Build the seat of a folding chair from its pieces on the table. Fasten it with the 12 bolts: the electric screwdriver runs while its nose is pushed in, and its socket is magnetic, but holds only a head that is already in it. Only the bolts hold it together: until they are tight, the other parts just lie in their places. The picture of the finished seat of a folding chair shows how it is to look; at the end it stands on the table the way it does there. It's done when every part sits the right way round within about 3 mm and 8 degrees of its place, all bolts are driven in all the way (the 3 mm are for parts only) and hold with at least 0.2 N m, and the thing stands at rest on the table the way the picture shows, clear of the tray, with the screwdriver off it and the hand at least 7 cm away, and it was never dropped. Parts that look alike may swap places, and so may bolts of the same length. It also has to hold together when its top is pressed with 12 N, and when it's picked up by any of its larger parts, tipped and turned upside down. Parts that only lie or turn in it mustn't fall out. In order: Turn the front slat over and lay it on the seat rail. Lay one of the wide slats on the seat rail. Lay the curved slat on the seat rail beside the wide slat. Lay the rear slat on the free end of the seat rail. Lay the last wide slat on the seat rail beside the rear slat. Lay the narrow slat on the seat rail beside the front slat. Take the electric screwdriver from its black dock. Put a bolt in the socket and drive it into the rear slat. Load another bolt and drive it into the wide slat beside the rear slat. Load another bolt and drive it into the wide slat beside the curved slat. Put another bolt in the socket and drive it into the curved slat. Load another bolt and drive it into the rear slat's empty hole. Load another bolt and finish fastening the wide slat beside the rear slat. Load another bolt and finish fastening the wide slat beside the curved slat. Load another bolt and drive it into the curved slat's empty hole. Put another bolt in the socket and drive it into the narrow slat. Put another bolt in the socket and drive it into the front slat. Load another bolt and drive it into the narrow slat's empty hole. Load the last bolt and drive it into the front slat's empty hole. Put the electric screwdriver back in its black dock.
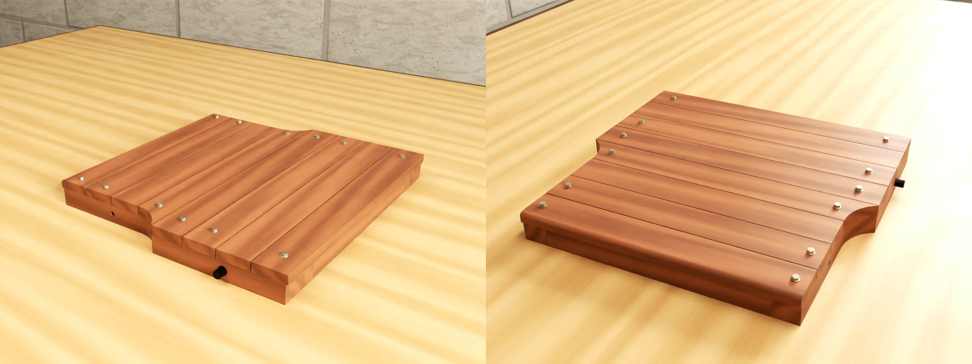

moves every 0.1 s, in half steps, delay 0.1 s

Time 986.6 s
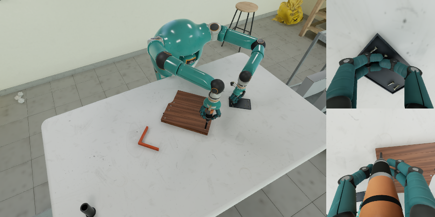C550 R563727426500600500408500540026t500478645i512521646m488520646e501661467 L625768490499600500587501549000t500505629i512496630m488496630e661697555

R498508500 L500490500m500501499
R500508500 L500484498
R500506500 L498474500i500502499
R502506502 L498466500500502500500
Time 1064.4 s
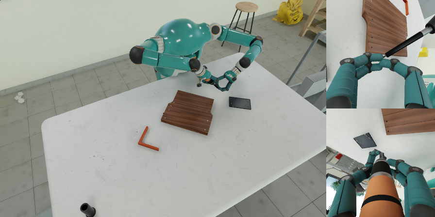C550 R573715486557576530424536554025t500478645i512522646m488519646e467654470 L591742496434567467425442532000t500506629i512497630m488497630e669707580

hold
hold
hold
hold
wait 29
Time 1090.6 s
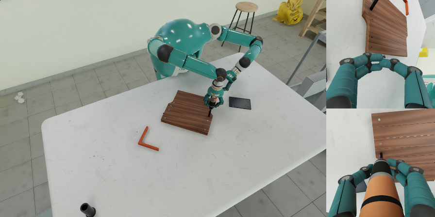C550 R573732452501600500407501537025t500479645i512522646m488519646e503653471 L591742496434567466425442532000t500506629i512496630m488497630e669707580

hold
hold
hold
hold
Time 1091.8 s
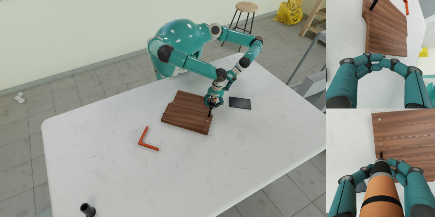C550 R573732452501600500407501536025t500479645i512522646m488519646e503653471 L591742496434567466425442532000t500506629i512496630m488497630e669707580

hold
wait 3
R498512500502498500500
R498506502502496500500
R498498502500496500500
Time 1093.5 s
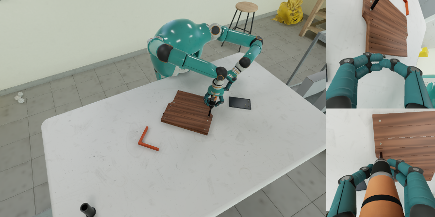C550 R572729452500600500406500535025t500478645i512522646m488519646e502652471 L591742496434567467425442532000t500506629i512496630m488497630e669707580

Rt500515494
Ri500487496
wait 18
R500496500
R500490500
R500480502500498500500
R500468502
R497456505503500497500e488478510
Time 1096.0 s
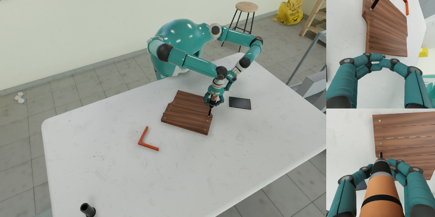C550 R572727452500600500406500534025t500478645i512522646m488519646e502651471 L591742496434567467425442532000t500506629i512496630m488497630e669707580

R492444517506498489500
R485440532511496480500
R476438546515496468500
R469440557521494460500
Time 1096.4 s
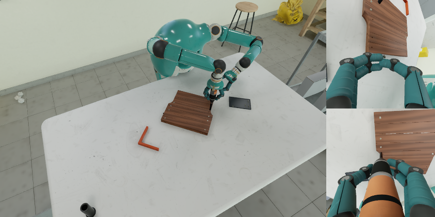C550 R570715457512599506406509532025t500478645i512522646m488519646e489646472 L591742496434567467425442532000t500506629i512496630m488497630e669707580

R465442568524492454500
R464450570525492452500
R470456565522492454500e389526513
R474464554518494463500
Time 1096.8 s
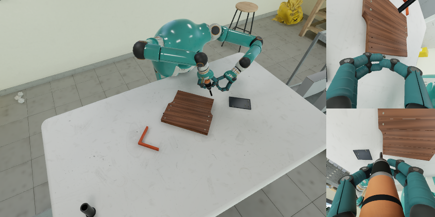C550 R565705470539590521411532531025t500478645i512522646m488519646e469649472 L591742496434567466425442532000t500506629i512496630m488497630e669707580

R483474539514496474500 L500500500
R491486525510498484500
R496494509
R498498502502498498500
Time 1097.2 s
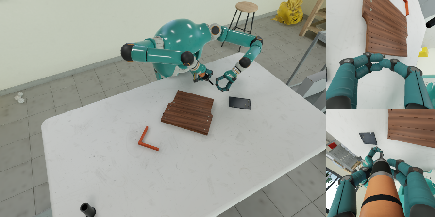C550 R561699479557577531418547533025t500478645i512522646m488519646e455653475 L591742496434567466425442532000t500506629i512496630m488497630e669707580

hold
hold
hold
hold
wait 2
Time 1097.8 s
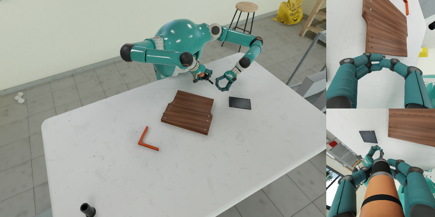C550 R561699479557576532418548532025t500478645i512522646m488519646e454654475 L591742496434567467425442532000t500506629i512496630m488497630e669707580

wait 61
R505504503496496499500
R513514507493492496500
R524530513487484493500
R533544517483476492500
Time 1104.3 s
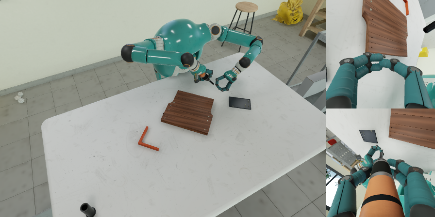C550 R563701480557576531418550527025t500478645i512522646m488519646e455654474 L591742496434567467425442532000t500506629i512496630m488497630e669707580

R539548521481472492500
R538548523481474492500
R531538519487482495500
R520526511493490496500e524500493
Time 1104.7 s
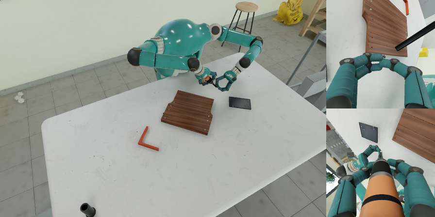C550 R572713485555577532418557503025t500478645i512522646m488519646e465657469 L591742496434567467425442532000t500506629i512496630m488497630e669707580

R511514504
R505506503498500500500 L500498500
R502502502
hold
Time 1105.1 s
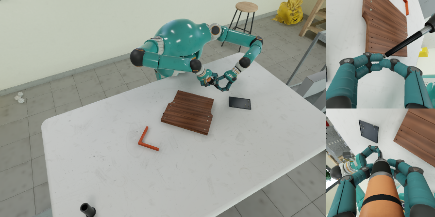C550 R573715486555577532419558500025t500478645i512522646m488519646e467657469 L591742496434567467425442532000t500506629i512496630m488497630e669707580

R500498500
hold
hold
hold
hold
hold
hold
hold
hold
hold
hold
hold
hold
Ri500486496
hold
hold
hold
hold
hold
Rt500514495
hold
hold
Ri500487496
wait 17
R504500501
R507502504
hold
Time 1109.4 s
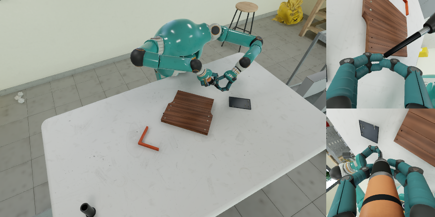C550 R574715486555577532419558500026t500478645i512522646m488519646e468657469 L591742496434567467425442532000t500506629i512496630m488497630e669707580

R500500500
R498500500
hold
hold
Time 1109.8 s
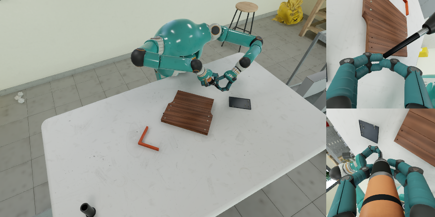C550 R574716486555577532419558501026t500478645i512522646m488519646e468657469 L591742496434567467425442532000t500506629i512496630m488497630e669707580

hold
hold
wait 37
R498496500
R496496499
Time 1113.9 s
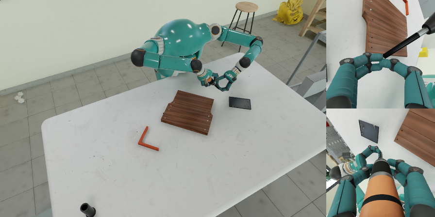C550 R574716486555577532419558501026t500478645i512522646m488519646e468657469 L591742496434567466425442532000t500506629i512496630m488497630e669707580

R496494499
Li500502499
hold
R498496498
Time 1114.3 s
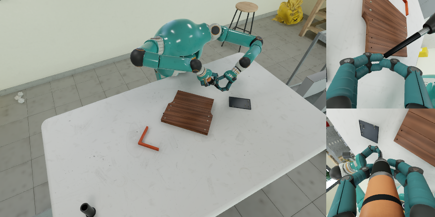C550 R574715486555577532419558501026t500478645i512522646m488519646e468657469 L591741496434567466425442532000t500506629i512497630m488497630e669707579

hold
R498496500
hold
hold
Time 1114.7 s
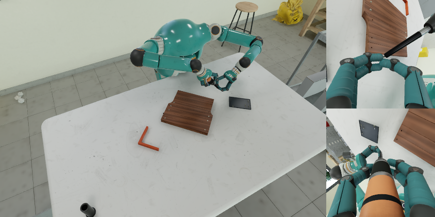C550 R574715486555577532419558501026t500478645i512522646m488519646e468657469 L591741496434567467425442532000t500506629i512497630m488497630e669707579

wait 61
Ri500486495
hold
hold
hold
hold
hold
hold
hold
hold
hold
hold
hold
hold
hold
hold
hold
hold
hold
hold
hold
hold
hold
hold
hold
hold
hold
hold
hold
hold
hold
hold
hold
hold
hold
hold
hold
hold
hold
hold
hold
L500502500t500499499i500501499m500501500
Lt500503500i500497500m500496500
Lt500506501i500492501m500492501
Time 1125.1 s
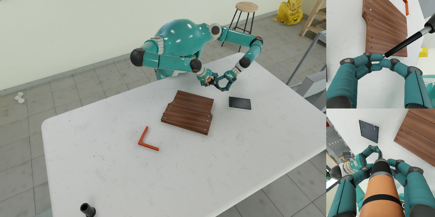C550 R574715486555577532419558501026t500478645i512522646m488519646e468657469 L591742496434567467425442532000t500506629i512497630m488497630e669707579

Lt500507501i500491501m500491501
hold
Lt500503500
hold
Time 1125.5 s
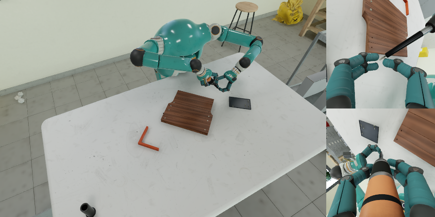C550 R573715486555577532419558501025t500478645i512522646m488519646e467657469 L591742496434567467425442532009t500514630i512488631m488487631e669707579

hold
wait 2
R498496498 L502498502
R499494496500500502500 L505494503
R496494489496502507500 L513490505504496499500
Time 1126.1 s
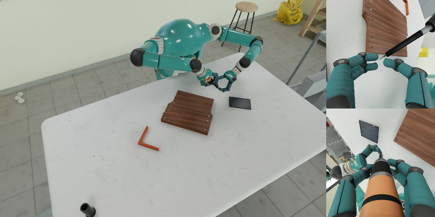C550 R573714485555577532418558501025t500478645i512522646m488519646e467657469 L591741496434567466425442532010t500514630i512487631m488487631e669707580

R496494479493502515500 L522490505512488501500
R497498465488506526500 L530492502524476503500
R501504449483510539500 L541494499536462504500
R505508440479512549500 L550500495549448502500
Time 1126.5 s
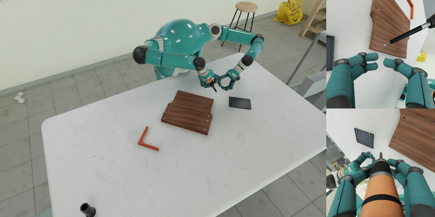C550 R572715478540588523409541500025t500478645i512522646m488519646e475652470 L598740497439572467422437508010t500514630i512487631m488487631e670702582

R506512434474514554500e603460516 L555506491559434502500
R507520438475512550500 L554510487561426503500
R507528448479510540500 L552512485559420502500
R504532462483508529500 L552516485557416500500
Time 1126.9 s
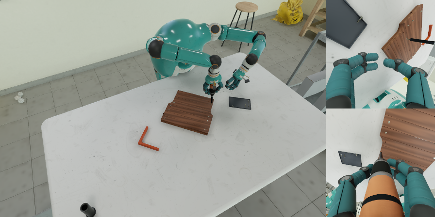C550 R573720464508600505400508505025t500478645i512522646m488519646e496647473 L610742495453584473438446443010t500514630i512487631m488487631e670696578

R503530478490506516500 L552518487553414499500
R500522490494502507500 L552518487547412498500
R498516498497500503500e510498502 L552520487544410495500e494482472
R500508502 L552524487541408492500
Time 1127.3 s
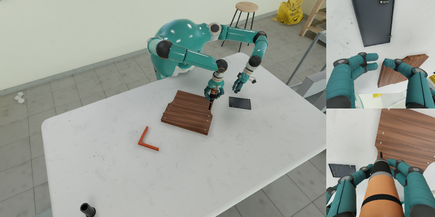C550 R573725461500600501400500507025t500478645i512522646m488519646e502648473 L622746492470593480491477403010t500514630i512487631m488487631e669693572

R502502502 L552526489535406491500
L550528488529404488500
L552528487525404487500
L552528487521404486500
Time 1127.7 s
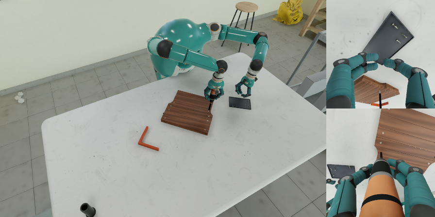C550 R573726461500600500400500507025t500478645i512522646m488519646e502648473 L632751490486598487549495413010t500514630i512487631m488487631e667692568

L552530487516402483500
L546532485512410482500
L539536488507424485500
L531538490504444489500e489510477
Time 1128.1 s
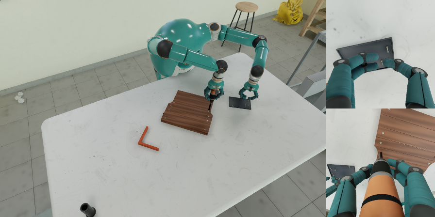C550 R573726461500600500400500507025t500478645i512522646m488519646e502648473 L644759487505600496595494469010t500514630i512487631m488487631e664695560

L520536494504464493500
L509530496501480494500
L502528498
L500518500
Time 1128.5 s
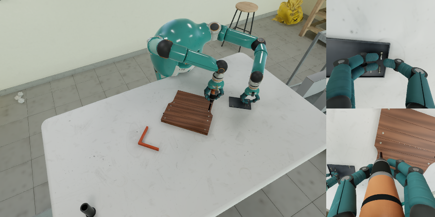C550 R573726461500600500400500507025t500478645i512522646m488519646e502647473 L647766486510600499599490486010t500514630i512487631m488487631e662697557

L500510500
R500498500 L500508500
hold
Li500499500m500499500
Lt500501502
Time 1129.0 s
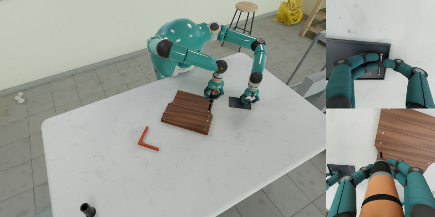C550 R573726461500600500400500507025t500478645i512522646m488519646e502647473 L647767486510599499599490486009t500514628i512488631m488488630e662698557

hold
hold
hold
hold
Lt500502503
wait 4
L498508502t500503503
hold
Lt500503504
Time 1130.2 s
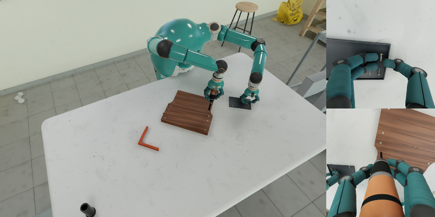C550 R573726461500600500400500507025t500478645i512522646m488519646e502648473 L647767486511599499599489487010t500514629i512487631m488487631e662698557

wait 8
Lt500503503
hold
hold
hold
hold
hold
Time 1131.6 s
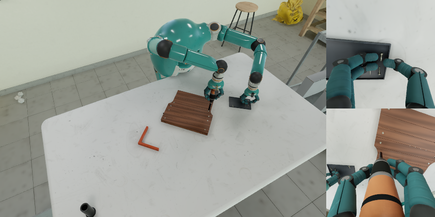C550 R573726461500600500400500507025t500478645i512522646m488519646e502648473 L647767486511599499598489486010t500514629i512487631m488487631e662698557

hold
Lt500504503
hold
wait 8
Lt500503504
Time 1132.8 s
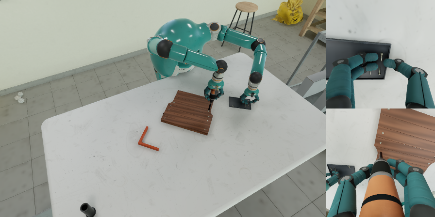C550 R573726461500600500400500507025t500478645i512522646m488519646e502647473 L647767486511599499598489486010t500514629i512487631m488487631e662698557

hold
hold
hold
hold
Lt500503503
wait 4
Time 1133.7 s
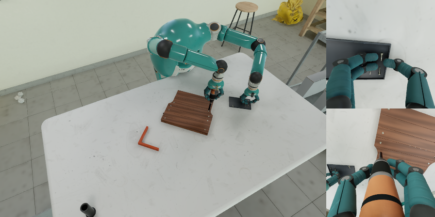C550 R573726461500600500400500507025t500478645i512522646m488519646e502648473 L647767486511599498598489486010t500514630i512487631m488487631e662698557

hold
hold
hold
hold
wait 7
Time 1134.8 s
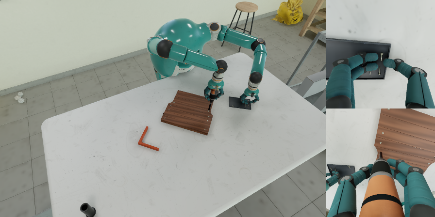C550 R573726461500600500400500507025t500478645i512522646m488519646e502647473 L647767486511599498598489487010t500514630i512487631m488487631e662698557

Lt500498502i500504500m500504500
R502504500 L498510502t500496500i500505500m500505500
R502508500 L496510501t500496500i500505500m500505500
R500506498 L493510503t500497500i500505500m500505500
L493508503t500497500i500505500m500505500
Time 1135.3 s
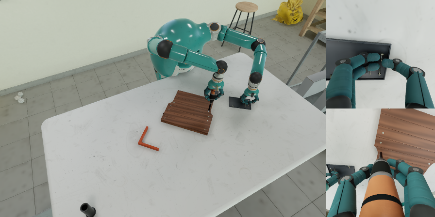C550 R573727462500600500400500507025t500478645i512522646m488519646e503648473 L647767486510599499599489486001t500510629i512492630m488492630e662698557

Lt500497501
Lt500496501
R500500500 Lt500500499
Lt500498498i500502499m500502499
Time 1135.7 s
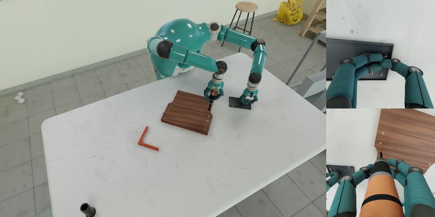C550 R573727461500600500400500507025t500478645i512522646m488519646e503648473 L646767486510599499599490486000t500507630i512495630m488496630e662698557

Lt500496497i500504498m500504498
hold
L502504500t500497499m500502500
Lt500499499i500502500m500501500
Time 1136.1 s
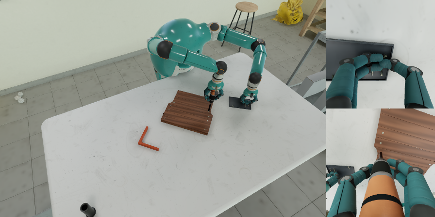C550 R573727461500600500400500507025t500478645i512522646m488519646e503648473 L646768486510599499599490486000t500506628i512496629m488498629e662698557

hold
hold
hold
hold
hold
hold
hold
hold
Ri500487496
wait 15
R500502500 L500500502
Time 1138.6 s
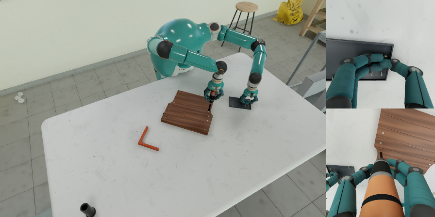C550 R573727461500600500400500507025t500478645i512522646m488519646e503648473 L646768486510599499599490486000t500507628i512497629m488498629e662698557

R500504500 L500496502
R500506500 L500492500
R502506500 L500484500
R500506500 L500474500
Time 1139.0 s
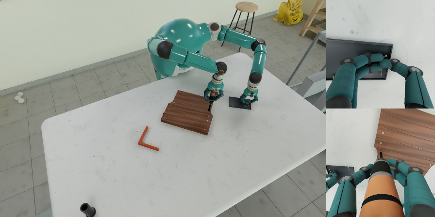C550 R573729461500600500400500507025t500478645i512522646m488519646e503649472 L646766486510599499599490486000t500507628i512497630m488497629e662697557

R500506500 L498466502500504502500
R500510500 L493462503499514504500
R500516500 L485462503499524506500
R500518500 L477466503498538508500
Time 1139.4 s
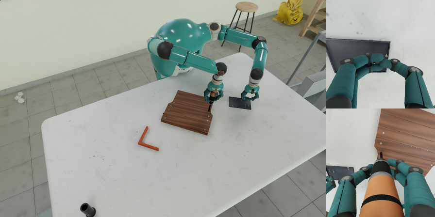C550 R574730461500600500400500507025t500478645i512522646m488519646e503649472 L644758487507600497597492477000t500507628i512497630m488497629e663694559

R500516500 L472472506496550509500
R498514500 L470480508494558511500
L466484507493562513500
R498514500 L464484506493564513500
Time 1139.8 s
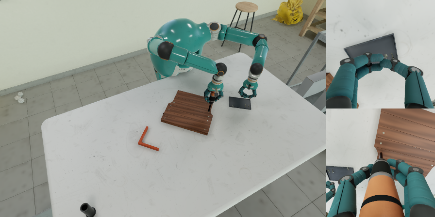C550 R574730461500600500400500507025t500478645i512522646m488519646e503650472 L638753488497600492580497440000t500507628i512497630m488497629e665692562

L462484504489566512500
L464486506485566511500
R498514500 L464486506483564511500e508496520
L464488506484564509500
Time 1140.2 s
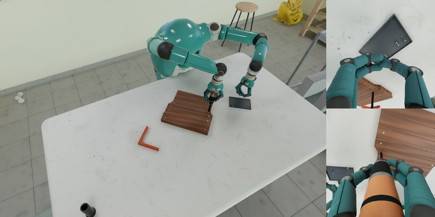C550 R574730461500600500400500507025t500478645i512522646m488519646e503650472 L629750489484598486542494410000t500507628i512497630m488497629e667692566

R498514500i500486496 L462488506480564508500
L462488506478564508500
L461490508476562505500
R498516500 L463490508474562505500
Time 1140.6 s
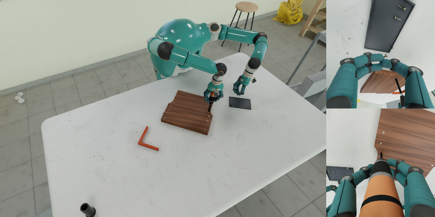C550 R574731461500600500400500507025t500478645i512522646m488519646e503650472 L621747491473595482502482402000t500507628i512497630m488497629e667693569

L463492508472560504500
L463492508471560504500
L463492508469560503500
L466494507467558503500
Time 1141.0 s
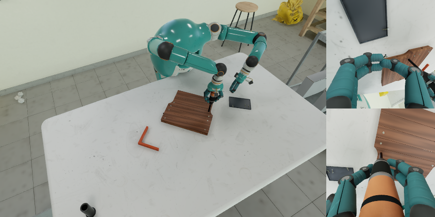C550 R574731461500600500400500507025t500478645i512522646m488519646e503650472 L612745493460589477456459420000t500507628i512497630m488497629e669696573

L466494507465556503500e504508517
L464492506461556500500
L463494508459554499500
R500516500 L463496508459554499500
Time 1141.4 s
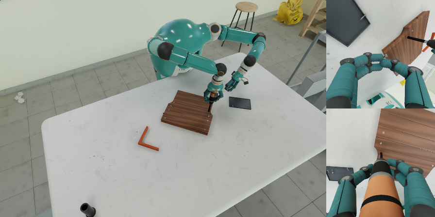C550 R574731461500600500400500507025t500478645i512522646m488519646e503650472 L604743494449581471430442458000t500507628i512497630m488497629e669699577

L463498508457552499500t500497499
R498516500 L462498506455550499500i500502499m500502499
L464498506458546497500t500496498
L468498505462540498500i500503498m500503499
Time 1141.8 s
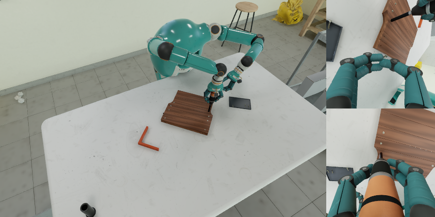C550 R574731461500600500400500507025t500478645i512522646m488519646e503650472 L596742496440573468422437501000t500506629i512497630m488497629e669703579

L475500503467532499500
L483500502478522499500
L490498500486514499500
hold
